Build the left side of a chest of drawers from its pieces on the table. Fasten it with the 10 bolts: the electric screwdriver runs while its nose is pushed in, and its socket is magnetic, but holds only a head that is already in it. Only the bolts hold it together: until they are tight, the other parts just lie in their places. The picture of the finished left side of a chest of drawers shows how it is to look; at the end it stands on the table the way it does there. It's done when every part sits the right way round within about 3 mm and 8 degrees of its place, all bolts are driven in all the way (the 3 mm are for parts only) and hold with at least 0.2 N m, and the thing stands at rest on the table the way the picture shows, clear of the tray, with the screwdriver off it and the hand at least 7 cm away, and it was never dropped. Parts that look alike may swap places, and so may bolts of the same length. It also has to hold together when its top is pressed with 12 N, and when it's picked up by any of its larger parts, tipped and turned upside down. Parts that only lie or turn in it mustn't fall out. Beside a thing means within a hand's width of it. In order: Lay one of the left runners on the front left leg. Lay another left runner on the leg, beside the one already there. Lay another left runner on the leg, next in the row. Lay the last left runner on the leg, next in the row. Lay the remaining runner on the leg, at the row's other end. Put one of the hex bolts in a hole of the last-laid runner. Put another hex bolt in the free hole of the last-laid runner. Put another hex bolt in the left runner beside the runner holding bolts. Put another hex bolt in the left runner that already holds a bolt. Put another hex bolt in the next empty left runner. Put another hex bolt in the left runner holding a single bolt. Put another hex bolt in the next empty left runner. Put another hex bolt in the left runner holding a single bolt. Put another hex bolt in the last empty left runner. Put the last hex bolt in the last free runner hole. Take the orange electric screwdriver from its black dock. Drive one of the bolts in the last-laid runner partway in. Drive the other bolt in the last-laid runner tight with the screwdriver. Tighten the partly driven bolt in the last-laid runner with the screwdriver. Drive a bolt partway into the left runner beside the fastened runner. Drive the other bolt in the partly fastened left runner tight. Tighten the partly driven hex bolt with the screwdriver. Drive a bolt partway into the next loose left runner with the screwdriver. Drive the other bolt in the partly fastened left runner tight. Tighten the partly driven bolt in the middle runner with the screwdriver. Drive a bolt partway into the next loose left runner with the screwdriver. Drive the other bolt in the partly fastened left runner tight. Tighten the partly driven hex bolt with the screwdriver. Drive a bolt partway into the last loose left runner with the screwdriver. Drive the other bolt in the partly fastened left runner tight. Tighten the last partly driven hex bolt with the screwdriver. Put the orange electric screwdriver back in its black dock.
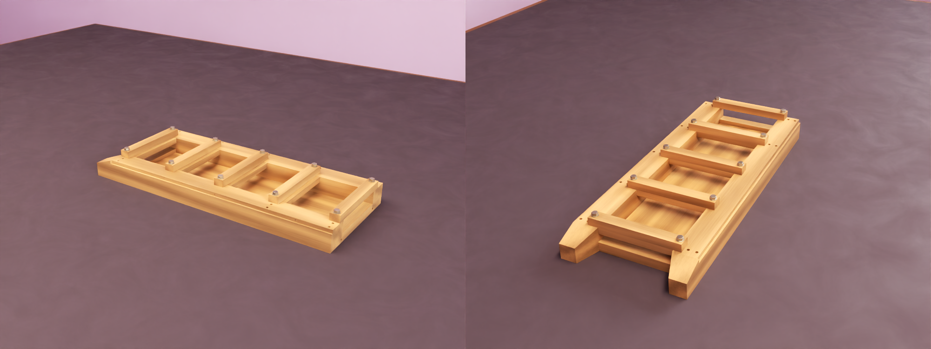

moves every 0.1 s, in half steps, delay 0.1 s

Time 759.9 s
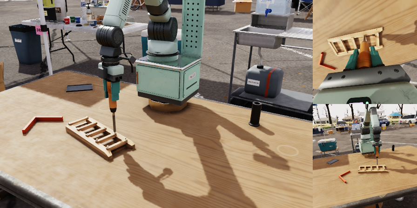C524 R459611506497600496569499428034e487488551

R500502498
hold
hold
hold
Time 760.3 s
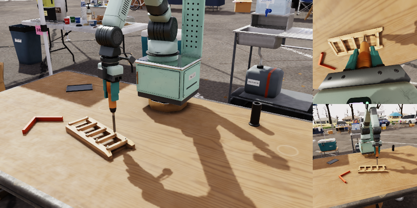C524 R459611506498600497570499428034e487488551

hold
hold
hold
hold
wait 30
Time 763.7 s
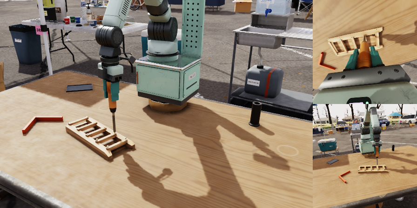C524 R459611506498600497570499428034e487488551

hold
hold
hold
hold
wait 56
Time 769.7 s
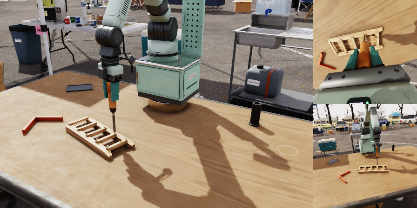C524 R459611506498600497570499428034e487488551

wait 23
R500504500
R500506500
R500506500
R500506500
